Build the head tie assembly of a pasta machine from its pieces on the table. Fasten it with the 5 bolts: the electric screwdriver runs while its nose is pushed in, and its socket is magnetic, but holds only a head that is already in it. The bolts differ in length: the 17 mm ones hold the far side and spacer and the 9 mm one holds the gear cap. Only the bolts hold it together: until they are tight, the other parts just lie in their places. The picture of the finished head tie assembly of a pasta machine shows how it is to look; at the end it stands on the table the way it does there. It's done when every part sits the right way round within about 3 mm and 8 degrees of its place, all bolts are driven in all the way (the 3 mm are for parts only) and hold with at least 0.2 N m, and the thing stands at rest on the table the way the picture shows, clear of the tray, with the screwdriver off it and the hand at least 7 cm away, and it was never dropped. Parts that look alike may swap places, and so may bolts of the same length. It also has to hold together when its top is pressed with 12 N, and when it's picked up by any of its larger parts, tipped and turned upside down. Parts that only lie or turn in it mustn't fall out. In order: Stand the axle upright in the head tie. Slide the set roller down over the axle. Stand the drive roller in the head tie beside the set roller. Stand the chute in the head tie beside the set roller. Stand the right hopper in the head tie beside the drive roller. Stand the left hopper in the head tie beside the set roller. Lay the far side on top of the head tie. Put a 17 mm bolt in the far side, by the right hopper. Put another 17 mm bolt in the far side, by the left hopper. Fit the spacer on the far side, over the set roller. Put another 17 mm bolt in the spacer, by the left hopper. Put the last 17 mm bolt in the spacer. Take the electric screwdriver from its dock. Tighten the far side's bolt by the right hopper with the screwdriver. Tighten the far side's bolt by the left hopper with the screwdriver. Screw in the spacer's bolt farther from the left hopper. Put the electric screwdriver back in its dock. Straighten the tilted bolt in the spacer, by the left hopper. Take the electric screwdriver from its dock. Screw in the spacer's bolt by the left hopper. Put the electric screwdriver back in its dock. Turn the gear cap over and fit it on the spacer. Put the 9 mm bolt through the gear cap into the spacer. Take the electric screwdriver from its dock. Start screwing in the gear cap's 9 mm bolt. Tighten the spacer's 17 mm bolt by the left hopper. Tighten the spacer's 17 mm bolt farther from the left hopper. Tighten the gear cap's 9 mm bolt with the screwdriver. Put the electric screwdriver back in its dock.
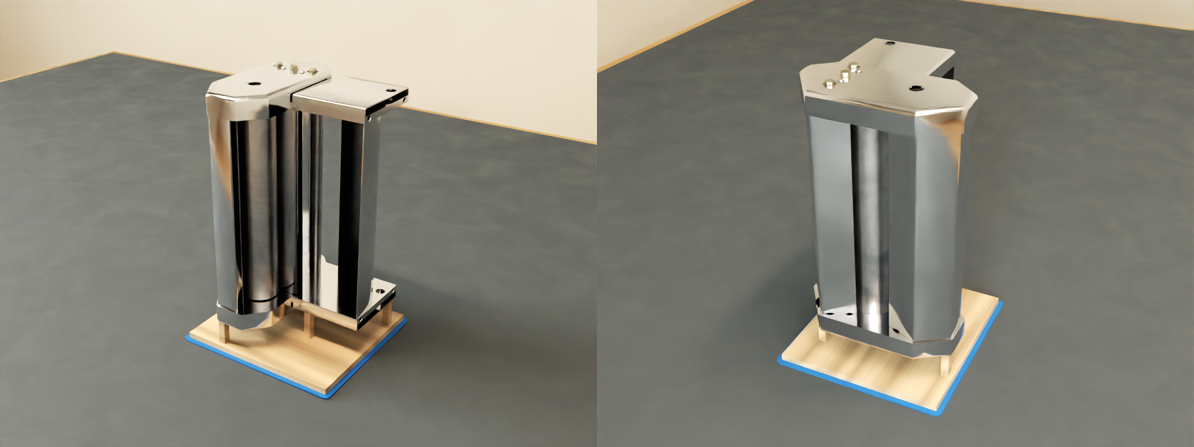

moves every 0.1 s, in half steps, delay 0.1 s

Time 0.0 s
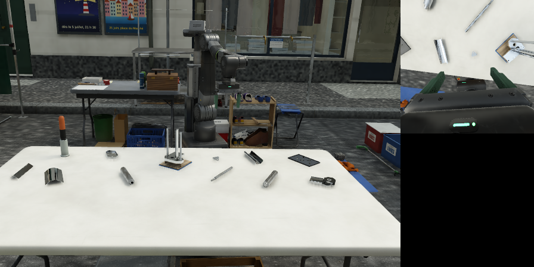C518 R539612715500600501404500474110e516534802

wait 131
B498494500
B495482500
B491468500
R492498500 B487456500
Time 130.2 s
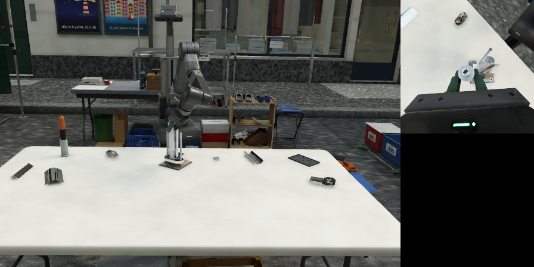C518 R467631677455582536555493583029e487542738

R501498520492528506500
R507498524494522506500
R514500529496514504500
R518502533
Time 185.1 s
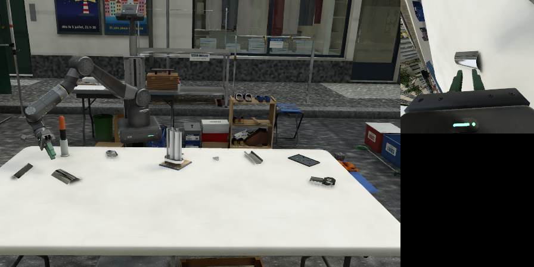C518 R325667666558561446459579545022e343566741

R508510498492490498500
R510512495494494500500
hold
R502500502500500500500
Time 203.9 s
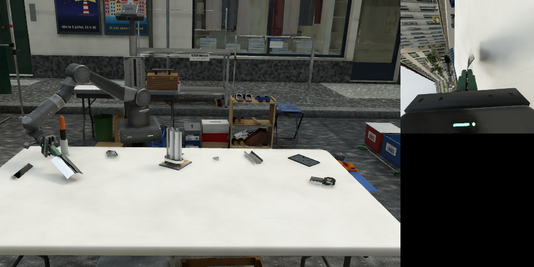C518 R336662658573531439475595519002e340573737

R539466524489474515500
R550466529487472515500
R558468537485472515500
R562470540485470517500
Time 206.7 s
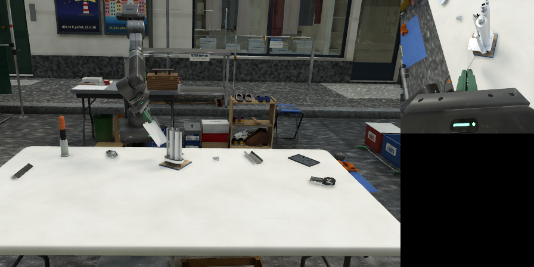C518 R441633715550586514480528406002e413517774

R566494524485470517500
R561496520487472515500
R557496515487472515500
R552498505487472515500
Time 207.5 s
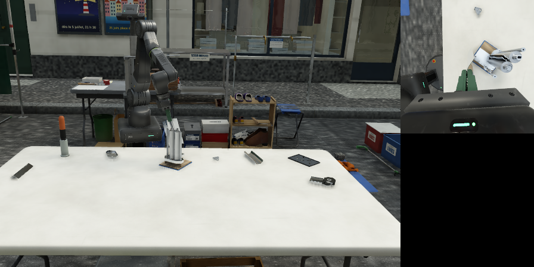C518 R465633719520597511519508402002e427518778

R506516460
R504512470
R501506484
R500500496
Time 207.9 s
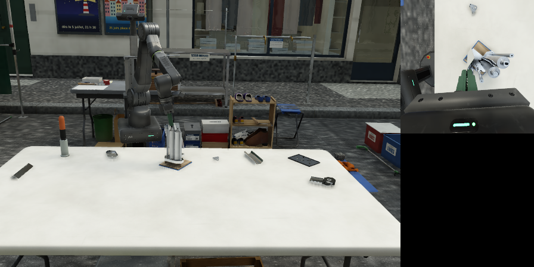C518 R466636711519598510522506403002e430520773

hold
hold
R498498502500500502500
hold
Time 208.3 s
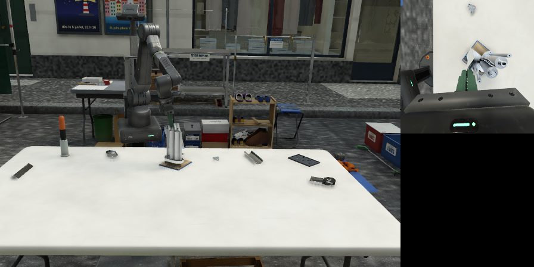C518 R467637711519598510522506403002e430521773

R500498502500500500500
hold
hold
hold
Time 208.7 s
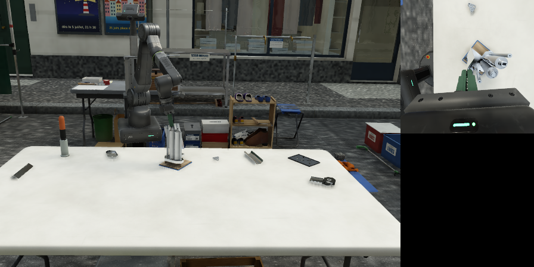C518 R467637711518598510521506403002e431521773

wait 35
R498500502
R498502504498500500500
R500502504
R500502502
hold
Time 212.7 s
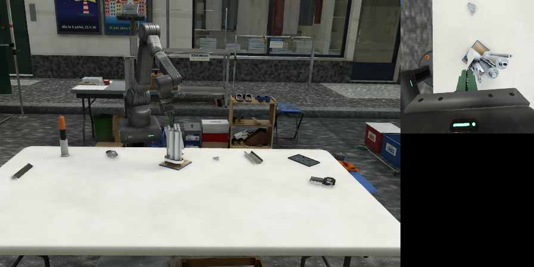C518 R467637711518598509521506402002e431520773

R498502502
R498504502
hold
R498502502
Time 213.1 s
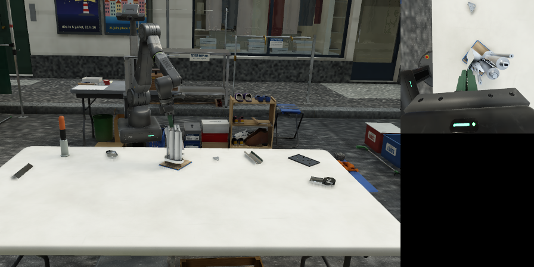C518 R467638711518598510521506402002e431521772

R498498502
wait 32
R500500500
hold
R502502498
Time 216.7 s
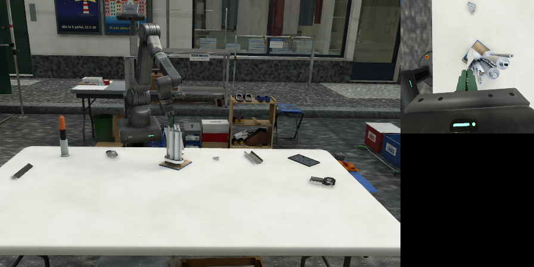C518 R467638711518598510521506402002e431521772

R502502496
hold
R496502502
R494502504
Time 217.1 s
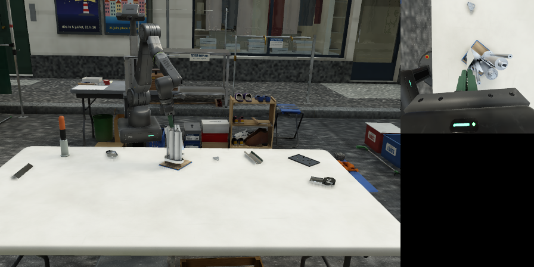C518 R467638710517598510521506403002e432521771

R492502504
R496502500
R500500498
R502500496
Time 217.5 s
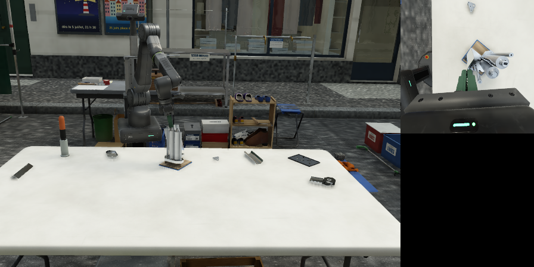C518 R466638710518598510521506402002e431521772

R502502496
R500502498
R496502502
R494500504
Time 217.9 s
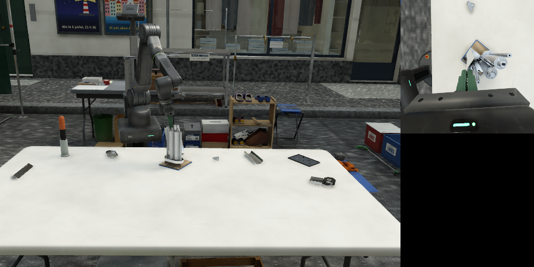C518 R466638710518598510522506403002e431521771

R492500504
R496500500
R498502498
R502502496
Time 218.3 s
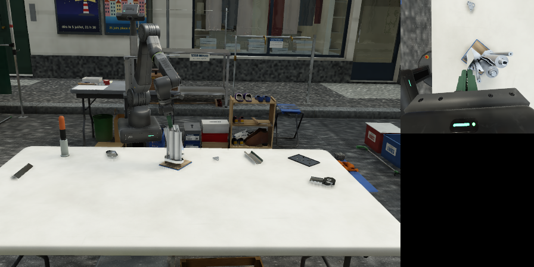C518 R466639710518598510521506402002e431521771

R502500496
R500500498
R496500502
R494500504498500500500
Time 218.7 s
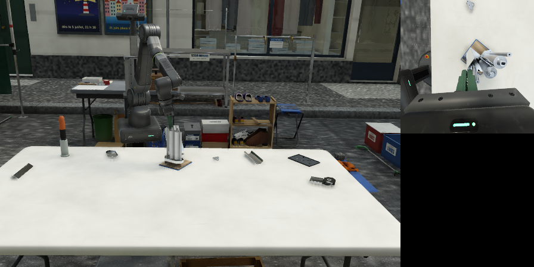C518 R466639709518598510522506403002e431522770

R496500506
R502502506496500502500
R506502506496500504500
R508502506496500504500
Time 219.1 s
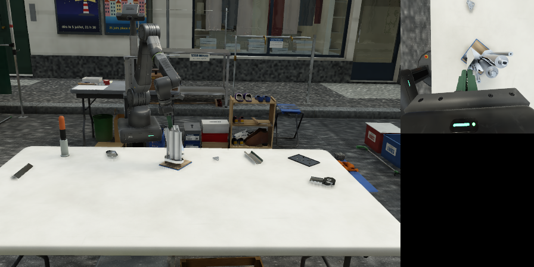C518 R466639710517598509521505402002e431521772

R508502506496500502500
R506502508496496502500
R505502510494492504500
R507502510494502504500
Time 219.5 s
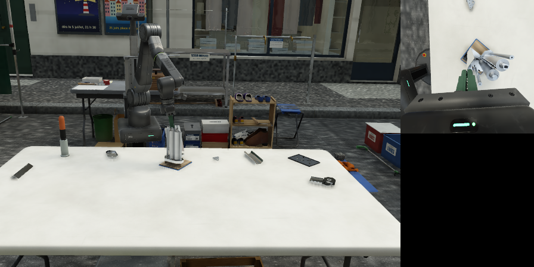C518 R467639711514599506522503403002e432521773

R507502510494512504500
R507502510494502504500
R504502508496490504500
R506502506496498504500
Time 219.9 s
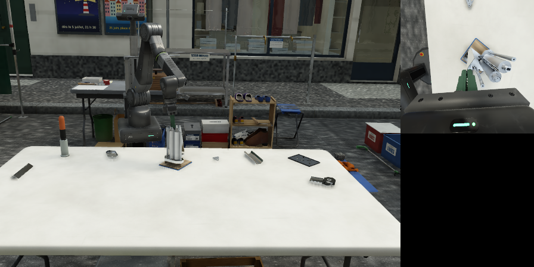C518 R469639713509600501522499402002e434520776

R508504506496510504500
R510504505496502506500
R510504505498490508500
R512504501501494510500
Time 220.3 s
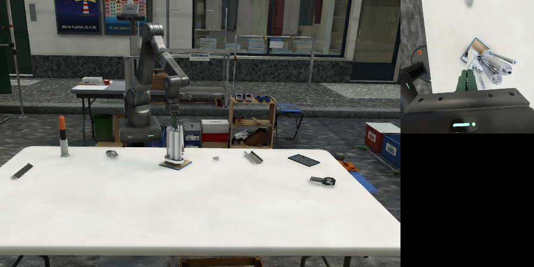C518 R471640714505600499520498402002e435520777

R514504499500506508500
R510502497500506506500
R506502498502500504500
hold
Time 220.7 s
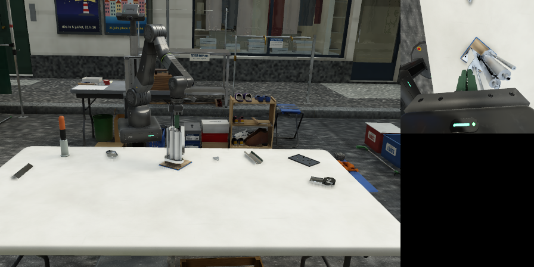C518 R473640714498600499520500402002e439522775

R500498500502498500500
hold
R500498502500500500500
hold
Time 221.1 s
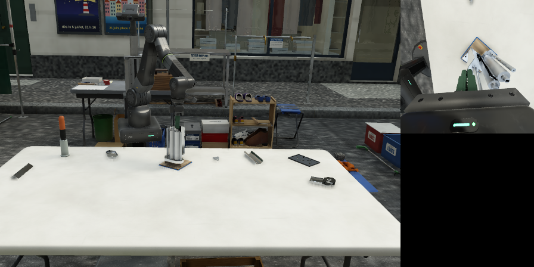C518 R474640713497600501521502402002e439522774

hold
hold
hold
R498498500500500498500
hold
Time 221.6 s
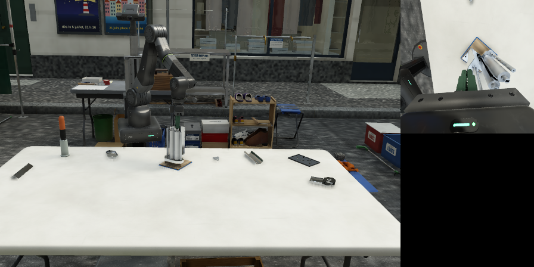C518 R474640713497600501521501402002e440522774

hold
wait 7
R498500504500496498500
R498502504500494498500
R498502502500500500500
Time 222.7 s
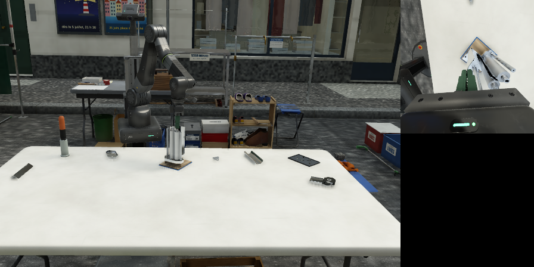C518 R474640713497600501522501402002e439522775

R500504498500508500500
R500502500500504500500
R498502502500492500500
R498502502500496500500
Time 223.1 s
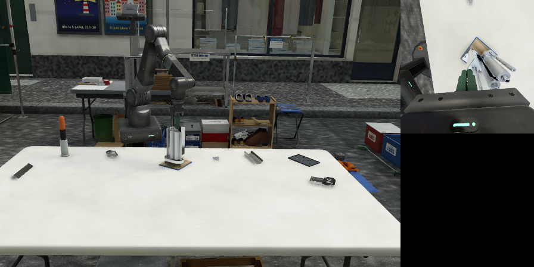C518 R474641713497600501520501402002e440523774

R500502500500508500500
hold
R498502500500500498500
R498502502500496498500
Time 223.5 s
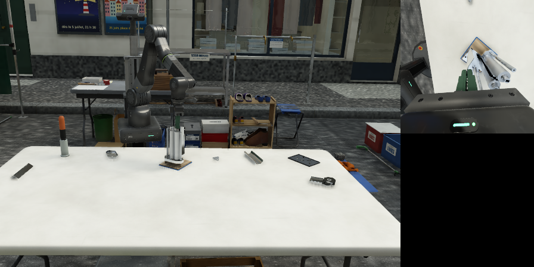C518 R474641713497600501520501402002e440523774

R498504502
hold
R500504502500500500500
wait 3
R498504500
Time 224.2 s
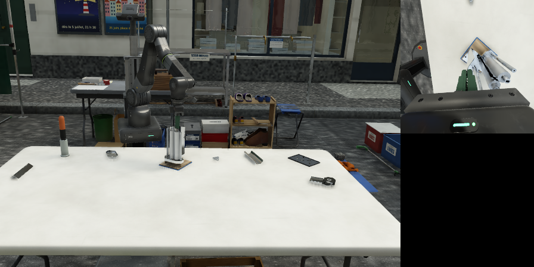C518 R474641713498600501521501402002e440522774

hold
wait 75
R500504502500500502514
R500504502500500502506
hold
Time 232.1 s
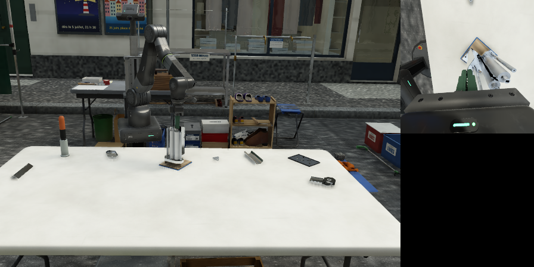C518 R474641713498600501521501402002e440523774

hold
hold
hold
R498488500
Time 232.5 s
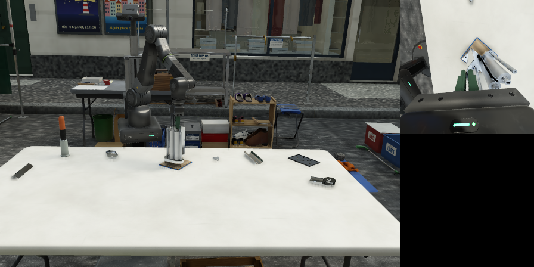C518 R474641713497600501521501402005e440523774

R498470500
R500460502496496500540
R506460506490488503540
R519470509486482507540
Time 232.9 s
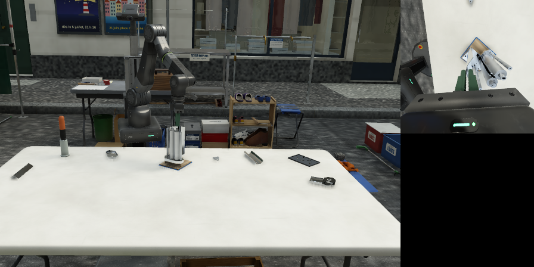C518 R474636713497600500522500403005e438521777

R533480514482476509540
R545492519478474509540
R554500525478472509538
R560506527479472511500
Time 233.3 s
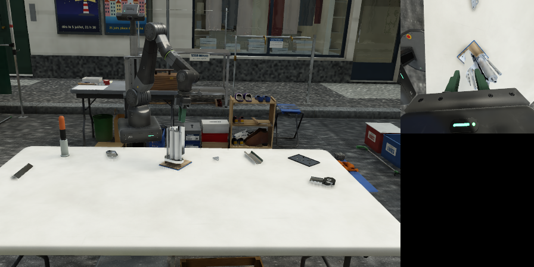C518 R481632716492599486539490408045e439520783

R564512526479472511500
R568516528478472509500
R570518530478472509500
R570520530478472509500
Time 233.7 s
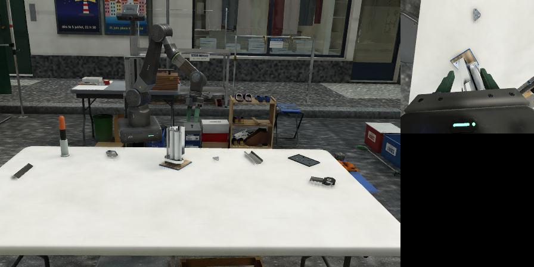C518 R495634722489594468558480421063e447522787

R572522530478470509500
R574524530478470509500
R576526532478472509500
R576528532478472509500
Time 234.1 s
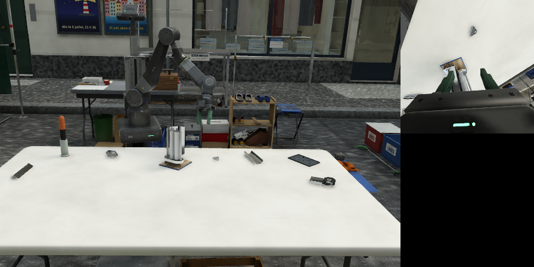C518 R511639728490587451575474440063e459527791

R578532530478472509500
R578534530478472509500
R578534530478470509500
R576532530478470509500
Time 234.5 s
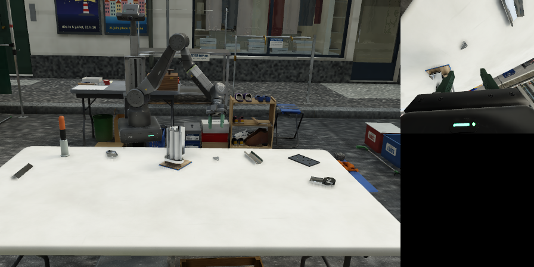C518 R528646735495577436588473461063e473535794

R574532528478472509500
R576534526478472509500
R573538524480472509500
R572540524480470509500
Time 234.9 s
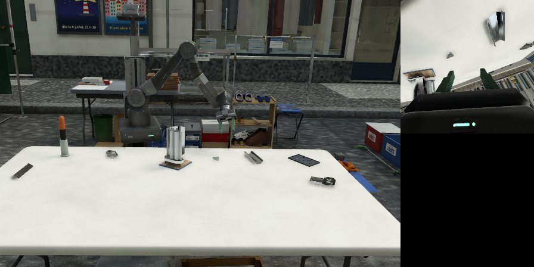C518 R545654741505565424596476486063e486546799

R571540522478470509500
R567540518478472507500
R561542513478472507500
R550538507480474509500
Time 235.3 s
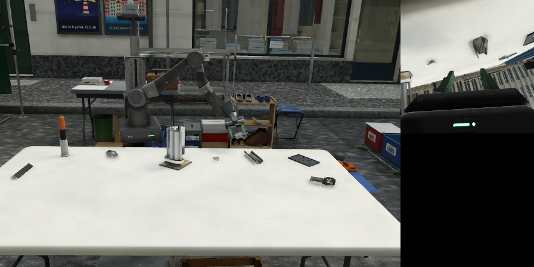C518 R561663745518554417598483510063e496559801

R540534500484478507500
R528530492488482505500
R513530487492488504500
R505520488496494502500
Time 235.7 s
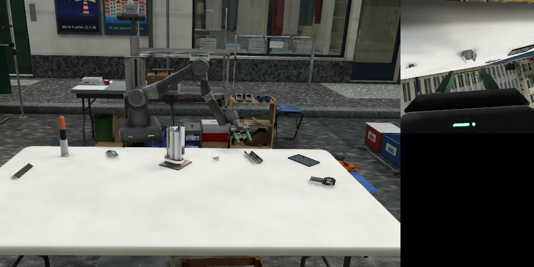C518 R571671746529545415596491527063e503570799

R502508494
hold
hold
hold
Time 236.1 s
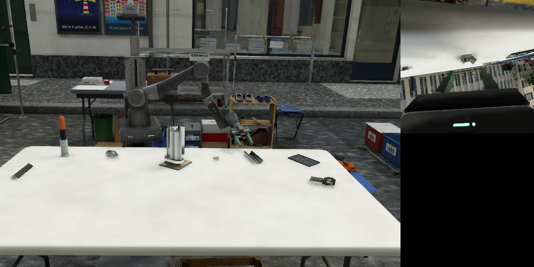C518 R572674744530543415595492530063e504573798

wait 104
R504506496
R509516489
R511526483
R509528481
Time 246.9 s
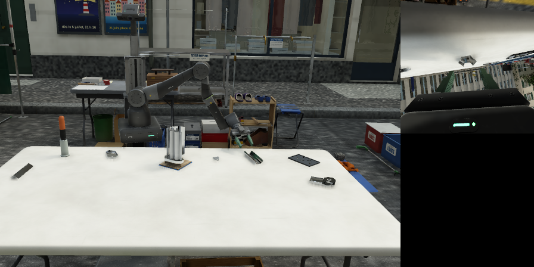C518 R573676743530544415595492530063e505575797

R505526484
R503520488
R502512492
hold
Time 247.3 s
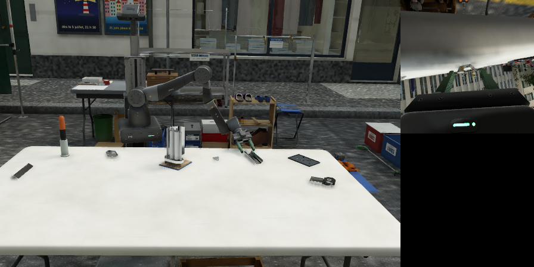C518 R575682740530544415595492530063e507581794

hold
R498496502500500500460
R498498502500502500460
R498498502500500500460
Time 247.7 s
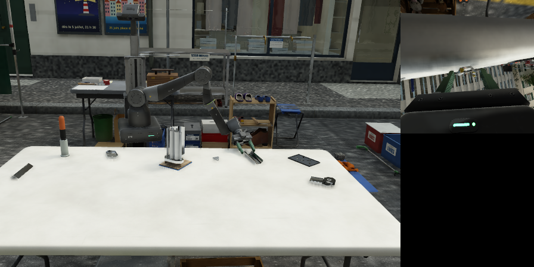C518 R575682739530544415595492530063e507581794

R498498500500500500460
R498498500500500498490
R498498500500500498490
R498498500500500500490
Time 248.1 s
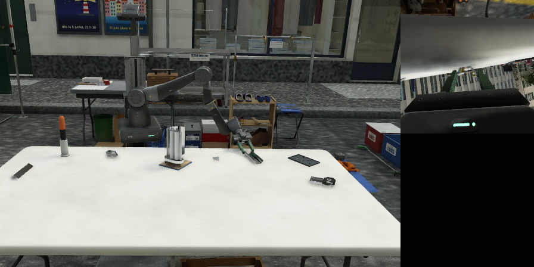C518 R575682739530543415595492530048e507581794

hold
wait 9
R498494500502500500500
R498484500508500502500
R498474500514502503500
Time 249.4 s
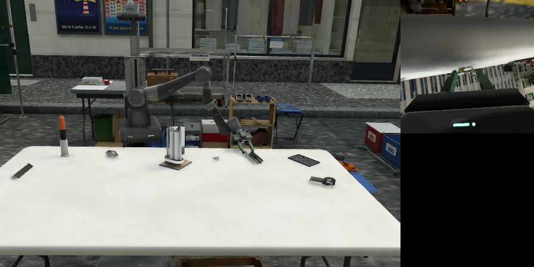C518 R575682739530544415595492529048e507581794

R500466500518502505500
R500458498522504507500
R498452496527506508500
R500450496531510508500
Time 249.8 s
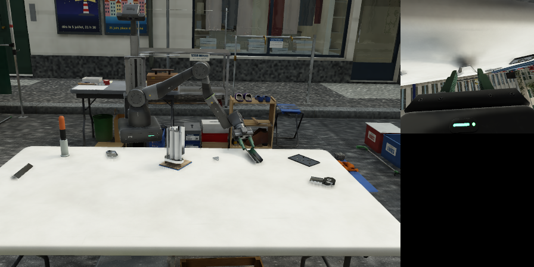C518 R575675739527556422596492527048e503572794

R500452494531512508500
R500456494531514508500
R500460492532516506500
R498462492532518506500
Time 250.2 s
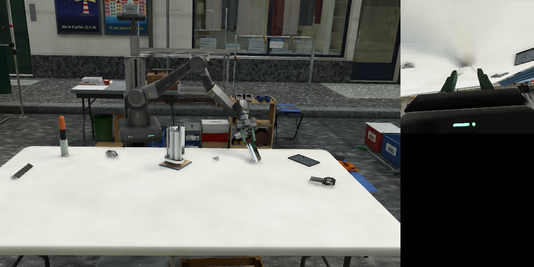C518 R575666738517575436598493517048e498564795

R495464490532520504500
R495468488532520502500
R497470488530520502500
R495472488530520500500
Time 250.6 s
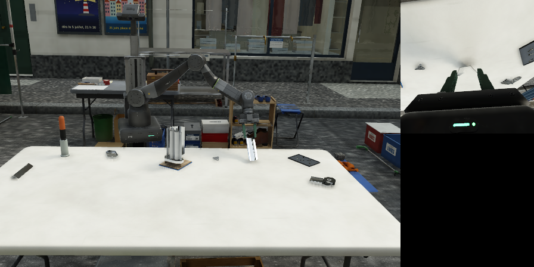C518 R575658736506589455600493501048e497562791

R493474486530522498500
R493474484530522498500
R491476484528522498500
R489478485528522496500
